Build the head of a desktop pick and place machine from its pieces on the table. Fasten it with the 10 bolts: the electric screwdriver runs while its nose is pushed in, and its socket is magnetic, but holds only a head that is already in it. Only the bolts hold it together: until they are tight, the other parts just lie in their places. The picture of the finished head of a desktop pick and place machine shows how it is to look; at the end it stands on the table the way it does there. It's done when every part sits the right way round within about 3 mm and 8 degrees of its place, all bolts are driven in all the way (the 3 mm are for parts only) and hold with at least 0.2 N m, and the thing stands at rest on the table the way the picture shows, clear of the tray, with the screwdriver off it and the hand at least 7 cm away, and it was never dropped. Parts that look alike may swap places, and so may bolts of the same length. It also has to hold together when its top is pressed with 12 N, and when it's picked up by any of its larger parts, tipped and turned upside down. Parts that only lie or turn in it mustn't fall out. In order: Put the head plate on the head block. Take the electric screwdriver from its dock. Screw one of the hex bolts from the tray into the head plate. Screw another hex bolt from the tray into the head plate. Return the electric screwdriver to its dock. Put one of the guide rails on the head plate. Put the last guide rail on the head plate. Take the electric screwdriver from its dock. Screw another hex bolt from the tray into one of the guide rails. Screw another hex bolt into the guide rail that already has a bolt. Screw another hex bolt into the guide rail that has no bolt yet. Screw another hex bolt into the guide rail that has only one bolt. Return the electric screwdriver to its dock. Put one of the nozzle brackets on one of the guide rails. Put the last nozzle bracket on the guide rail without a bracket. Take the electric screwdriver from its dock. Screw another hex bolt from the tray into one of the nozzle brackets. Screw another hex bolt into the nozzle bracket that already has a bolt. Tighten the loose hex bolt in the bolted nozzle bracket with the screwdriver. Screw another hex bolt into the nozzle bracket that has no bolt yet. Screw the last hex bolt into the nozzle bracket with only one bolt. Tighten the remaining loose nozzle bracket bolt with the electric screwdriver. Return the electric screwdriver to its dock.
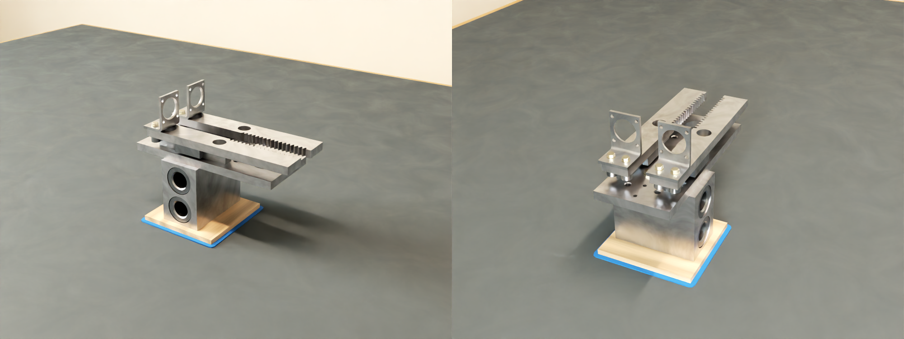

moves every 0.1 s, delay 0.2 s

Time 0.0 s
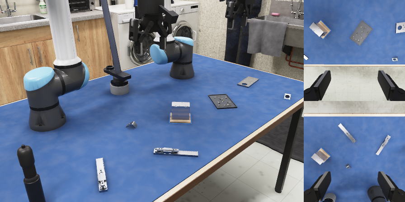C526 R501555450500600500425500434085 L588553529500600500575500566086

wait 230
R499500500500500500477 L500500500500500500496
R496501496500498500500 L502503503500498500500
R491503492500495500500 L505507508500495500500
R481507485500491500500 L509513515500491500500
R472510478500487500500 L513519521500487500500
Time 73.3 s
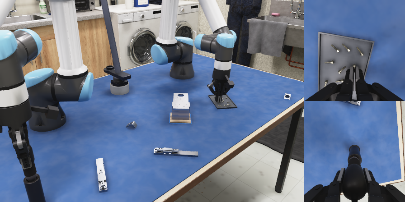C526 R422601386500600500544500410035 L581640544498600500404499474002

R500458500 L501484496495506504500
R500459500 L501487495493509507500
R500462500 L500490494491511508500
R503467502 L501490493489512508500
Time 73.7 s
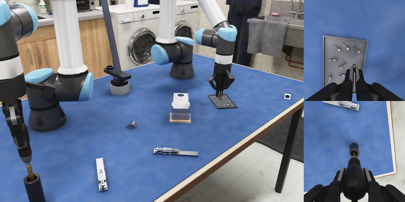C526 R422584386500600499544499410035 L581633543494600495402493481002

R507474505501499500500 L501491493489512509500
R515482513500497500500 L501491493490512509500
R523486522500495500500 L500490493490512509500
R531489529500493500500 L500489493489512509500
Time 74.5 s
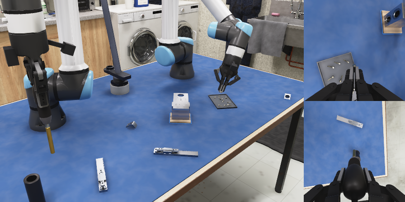C526 R438567400499600499554500416035 L581624537463589472408469524002

R538494534501492499500 L500491494490512509500
R538493534501493499500 L500490494490512509500
R538493534501493500500 L501490494490512509500
R539493534500492499500 L501490493490513509500
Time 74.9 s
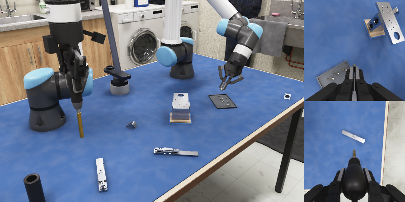C526 R455565415499600499563500423035 L581620534447579468418464545002

R538493534500492499500 L500490493489513509500
R537494533501493499500 L501490494489513509500
R538494534501493499500 L501490494490513509500
R538495533501492500500 L501491494491512509500
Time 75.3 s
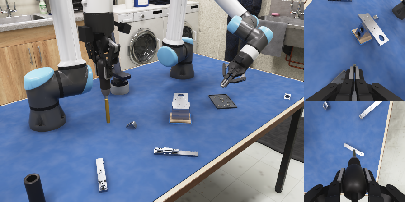C526 R472562430500600499572499430035 L581615531432566468434464565002

R538494533500492500500 L500491494490512509500
R539495534501492499500 L500490495490513510500
R538494534501493499500 L501490495490513509500
R538494534501493499500 L501490494490513509500
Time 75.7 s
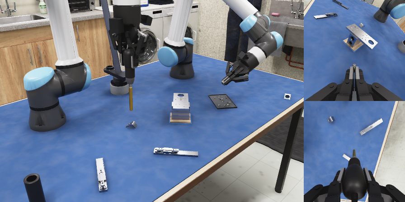C526 R488560445499600499579500439035 L582611528419552473452468581002

R539494534501492499500 L501490494490513510500
R539494533501492499500 L501490495490513510500
R539494533500493500500 L501490495490513510500
R539494534500493499500 L501490494490513509500
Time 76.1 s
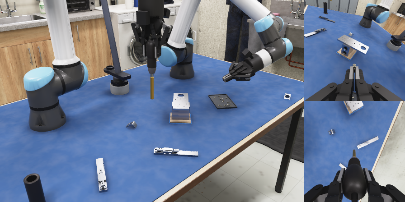C526 R505557460500600500586500449035 L582606526409537482472476593002

R538494534501492499500 L501491495490513509500
R538494534501492499500 L500491495490513509500
R537494533501493500500 L500492495491512509500
R538493533501493500500 L497494497493510507500
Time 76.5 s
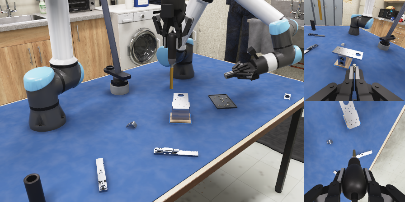C526 R522554475500600499591500459035 L583602524403524495493489599002

R538493533501493499500 L494497498495507506500
R538494533500492499500 L492499499497504503500
R538494532500492500500 L490501501499502501500
R539494533501493500500 L491501501
